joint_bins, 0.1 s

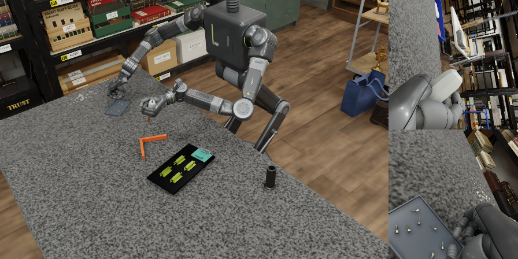R joints 45 52 -56 93 28 -78 78, 522 -379 34, -3 -1 -100, 77 -64 -2, 2, tips 17 35 107, 18 59 108, 6 44 74, -10 40 66, -22 39 60. L joints 43 19 -58 97 143 62 14, 621 52 259, 82 -50 28, -57 -72 39, 0, tips 35 -65 102, 20 -40 65, 5 -38 65, -9 -34 61, -22 -32 58. Torso joints 293. Base. Camera 1223 1295 1155, -46 -64 -61, -78 62 -5

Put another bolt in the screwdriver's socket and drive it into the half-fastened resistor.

126 133 128 130 132 142 116 6 128 128 128 128 128 128 128 128 128 128 128 128 128 128 128 128 128 128 128 128 128 128 0 128 128 128 128 128 128 128 128 128 128 128 128 128 128 128 128 128 128 128
